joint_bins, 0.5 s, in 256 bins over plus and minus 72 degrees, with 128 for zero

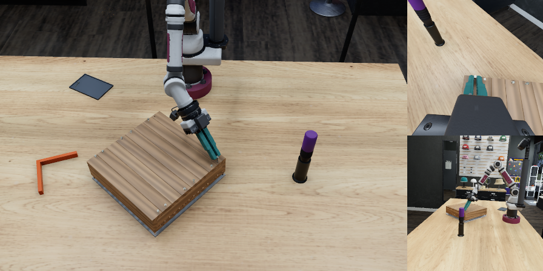R joints 2 31 118 74 36 -135, 450 108 120, 41 49 -77, 77 -64 -1, 6. Camera 1241 123 1080, -67 -4 -74, -5 100 -1

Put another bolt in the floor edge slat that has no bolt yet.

128 129 128 129 128 127 1
